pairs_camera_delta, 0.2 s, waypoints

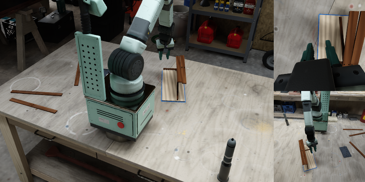R 161 -204 1729, 2 61 79, 99 -13 8, 31. Camera 1003, -1 -81 -58

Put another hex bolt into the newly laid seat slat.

position x=-100 y=-3 z=+23 rotation rx=+7.7 ry=-12.8 rz=-10.0 grip=-21
